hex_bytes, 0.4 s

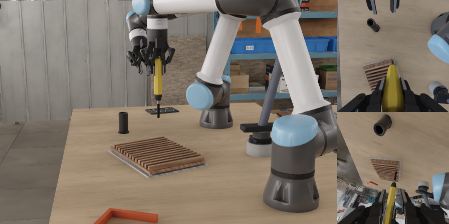R -100 270 1922, 17 72 -68, 88 19 43, 30. L -40 246 1772, 0 100 0, 96 -1 27, 29. Camera 539, 0 23 97, 100 0 0

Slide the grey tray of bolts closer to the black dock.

8F573663B5A1CF4495A543557D67E67F47FD3AFC5F
